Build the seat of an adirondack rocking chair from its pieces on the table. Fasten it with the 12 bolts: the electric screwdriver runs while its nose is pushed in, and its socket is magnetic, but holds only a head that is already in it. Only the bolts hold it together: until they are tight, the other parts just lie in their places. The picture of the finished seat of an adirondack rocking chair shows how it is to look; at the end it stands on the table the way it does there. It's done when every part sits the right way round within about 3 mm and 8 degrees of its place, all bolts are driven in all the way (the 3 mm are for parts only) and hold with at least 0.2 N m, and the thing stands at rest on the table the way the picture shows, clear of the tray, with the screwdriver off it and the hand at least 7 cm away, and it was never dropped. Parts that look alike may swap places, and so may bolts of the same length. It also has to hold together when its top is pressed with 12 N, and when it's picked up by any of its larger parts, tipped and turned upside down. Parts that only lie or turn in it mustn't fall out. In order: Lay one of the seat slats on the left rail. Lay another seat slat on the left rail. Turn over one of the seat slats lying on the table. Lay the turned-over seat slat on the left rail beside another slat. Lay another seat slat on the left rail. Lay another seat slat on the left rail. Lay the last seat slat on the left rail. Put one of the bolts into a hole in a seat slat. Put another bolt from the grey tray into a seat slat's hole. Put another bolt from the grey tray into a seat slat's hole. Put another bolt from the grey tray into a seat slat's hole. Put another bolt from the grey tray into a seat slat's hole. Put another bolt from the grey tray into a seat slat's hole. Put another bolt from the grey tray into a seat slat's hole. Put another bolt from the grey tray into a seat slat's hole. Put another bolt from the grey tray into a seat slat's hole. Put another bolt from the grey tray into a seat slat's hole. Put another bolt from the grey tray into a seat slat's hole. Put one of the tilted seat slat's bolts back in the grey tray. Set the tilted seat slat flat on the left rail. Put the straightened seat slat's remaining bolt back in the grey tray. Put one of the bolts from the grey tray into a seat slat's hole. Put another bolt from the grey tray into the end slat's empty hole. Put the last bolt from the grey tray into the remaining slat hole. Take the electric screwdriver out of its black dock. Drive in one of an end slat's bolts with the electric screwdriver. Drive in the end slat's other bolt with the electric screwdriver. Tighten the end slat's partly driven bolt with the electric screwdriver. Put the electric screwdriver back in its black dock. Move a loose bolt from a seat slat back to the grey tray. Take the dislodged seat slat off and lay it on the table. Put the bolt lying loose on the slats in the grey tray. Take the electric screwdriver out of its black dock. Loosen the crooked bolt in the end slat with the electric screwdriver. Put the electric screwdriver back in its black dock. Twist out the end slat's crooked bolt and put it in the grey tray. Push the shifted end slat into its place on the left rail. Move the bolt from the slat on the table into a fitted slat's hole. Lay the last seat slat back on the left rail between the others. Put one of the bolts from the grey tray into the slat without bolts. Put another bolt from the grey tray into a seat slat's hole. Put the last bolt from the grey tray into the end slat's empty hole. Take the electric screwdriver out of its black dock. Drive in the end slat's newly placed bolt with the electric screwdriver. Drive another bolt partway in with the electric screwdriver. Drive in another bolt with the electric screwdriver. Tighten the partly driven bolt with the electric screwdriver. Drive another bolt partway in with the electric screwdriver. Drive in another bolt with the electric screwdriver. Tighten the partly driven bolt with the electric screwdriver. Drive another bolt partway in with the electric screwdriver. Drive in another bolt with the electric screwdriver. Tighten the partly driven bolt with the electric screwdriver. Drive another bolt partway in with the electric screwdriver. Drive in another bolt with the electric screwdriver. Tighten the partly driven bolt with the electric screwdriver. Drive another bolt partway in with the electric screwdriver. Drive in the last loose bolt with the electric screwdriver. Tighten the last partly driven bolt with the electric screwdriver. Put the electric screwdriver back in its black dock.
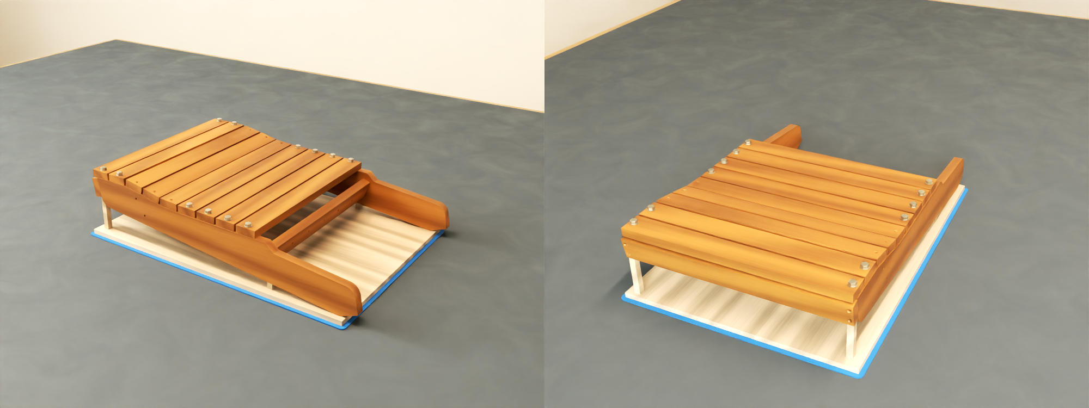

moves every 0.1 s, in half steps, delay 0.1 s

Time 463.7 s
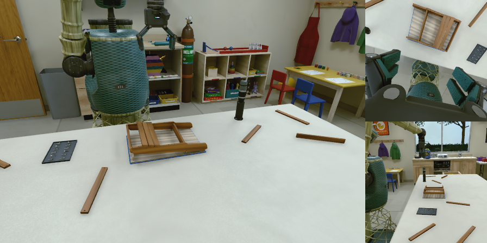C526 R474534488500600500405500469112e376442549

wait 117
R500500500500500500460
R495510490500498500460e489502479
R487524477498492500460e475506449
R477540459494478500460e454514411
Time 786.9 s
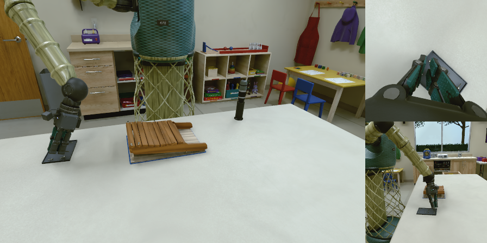C526 R384615429466589471436500576012e342471493

hold
hold
hold
hold
hold
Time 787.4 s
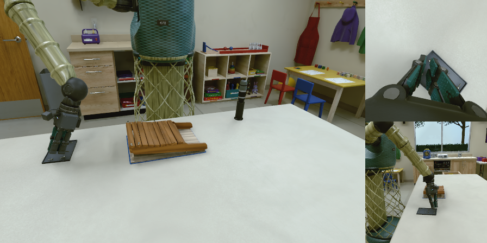C526 R384615430466590471435500576012e342471493

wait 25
R500500500498506502500
R502502500497514508500
R504502502495518512500
R504502502495520514500
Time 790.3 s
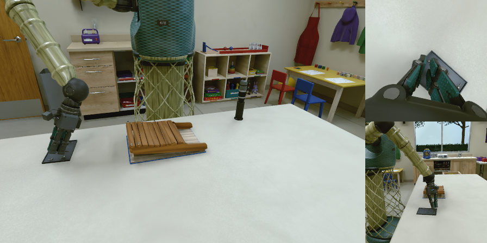C526 R384615429463588472439500579012e344472491

R504504502491516517500
R506506504487508523500
R508508505484502527500
R508508505482500529500e556526468
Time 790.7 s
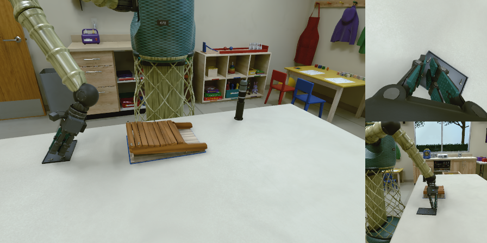C526 R385616430449581471448498585012e352474486

R508506503484500529500
R508508503486498525500
R506510504489498519500
R504506502
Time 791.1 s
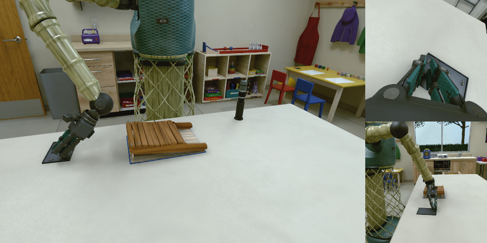C526 R387618431435565462448497585012e364480480

R500504502498500502500
R500504502
R500504500
hold
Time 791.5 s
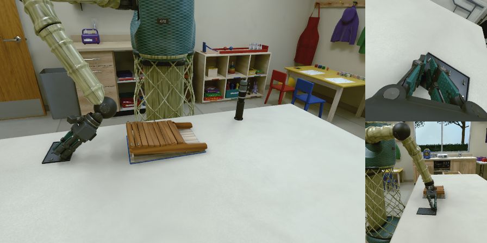C526 R387619431432562460448498585012e367482478

R500502500500500500488
hold
hold
R500502502
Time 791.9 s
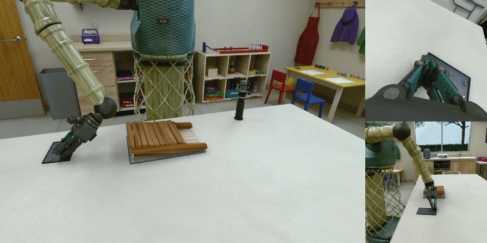C526 R387620431432561460448498585006e367482478

hold
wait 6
R500486502
R502466502502500500500
R518446499508498500500
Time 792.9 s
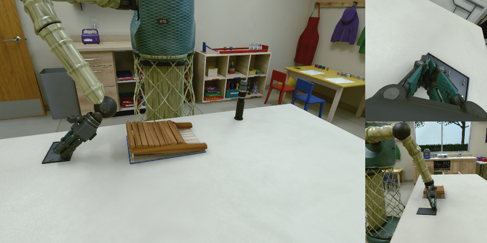C526 R387618431432562460448498585006e367481478

R540436500516496501500
R566446496534490500500
R588464495550484497500e535466490
R600476492556480495500
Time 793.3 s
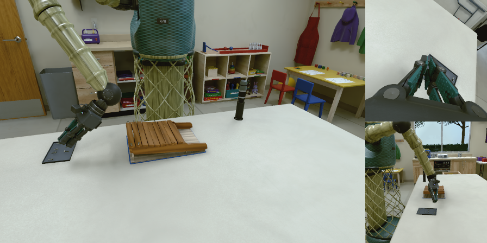C526 R395607431434567465444487582006e369471478

R604484494558478492500
R604486494556476491500e543500485
R608486491555474487500
R606488491553474483500
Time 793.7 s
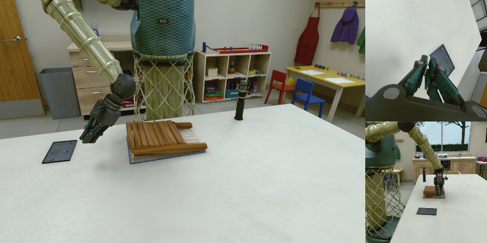C526 R416603429441580486431460560006e379468475

R606490493553472481500
R602490496551470479500
R604488494549470475500
R604488496546470471500
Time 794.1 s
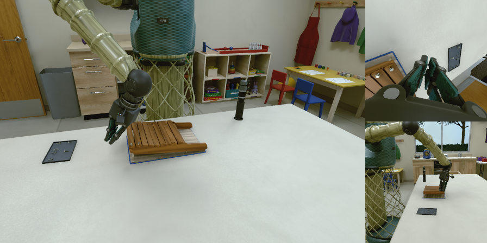C526 R439600428453588508416453527006e387472472

R604488496544470469500
R602490496542470467500
R604490498540470465500
R604494498536470464500
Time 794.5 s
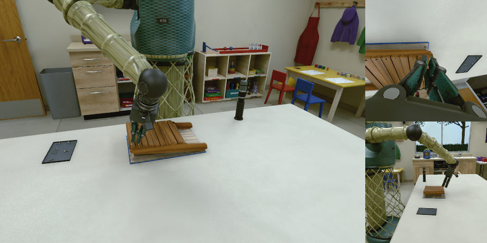C526 R461598427469590529405470493006e396482470

R600500496534472464500
R584522495524480470500
R560544496513488481500
R532550500505494492500
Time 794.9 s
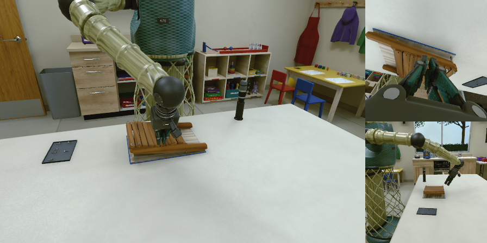C526 R482598425484587546405498470006e409495470

R510542501
R500524500
hold
hold
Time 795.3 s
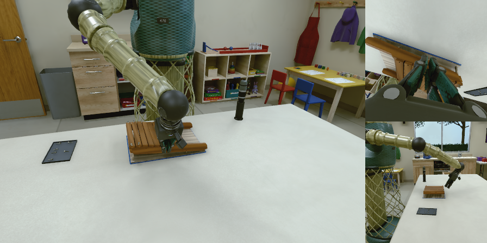C526 R486607425486586548406503467006e415503471

hold
R500500500
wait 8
R500500502
R498502508
R497502514
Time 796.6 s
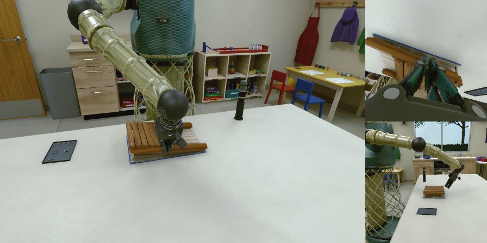C526 R486607426486587548406503467006e415503471

R497502516
R497502514
R497502510
R498500508
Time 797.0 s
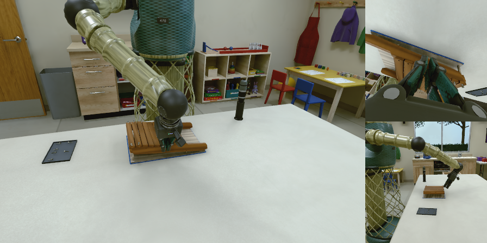C526 R485608428486587548406503467006e412502471

R500502506
hold
hold
hold
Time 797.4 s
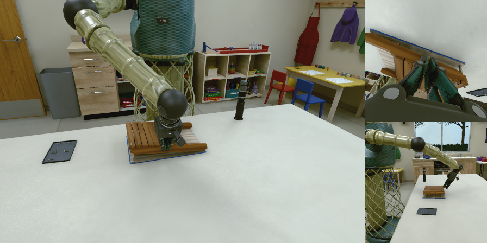C526 R485608430486586548406503467006e411502471

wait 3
R500500500
R498500500
R498502500
hold
R502504502
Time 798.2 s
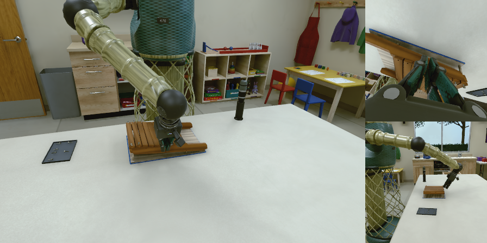C526 R485608430486587548406503467006e411502471

R502504502
R500506502
R498504500
R498504500
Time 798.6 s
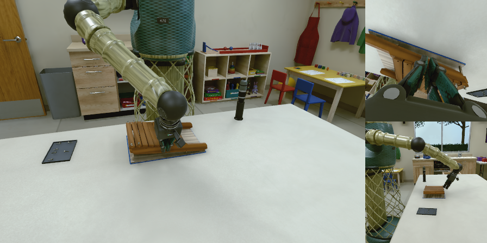C526 R485609430486587548406503467006e412503471

R500504500
hold
R500502500
R500504500
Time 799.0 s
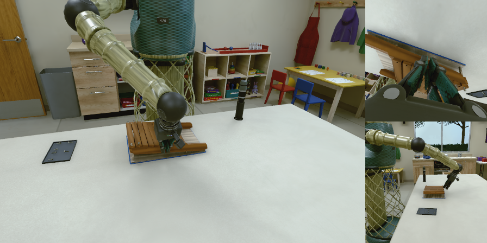C526 R485610430486586548406503467006e412504471

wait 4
R500500500
hold
hold
hold
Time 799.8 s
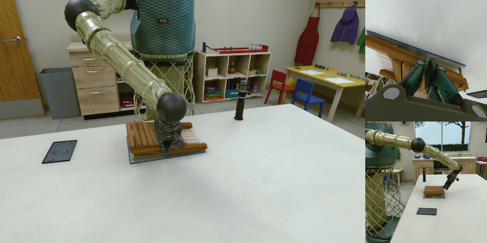C526 R485611429486586548406503467006e412504471

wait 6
R500500500500500500515
R500500500500500500507
hold
hold
hold
hold
hold
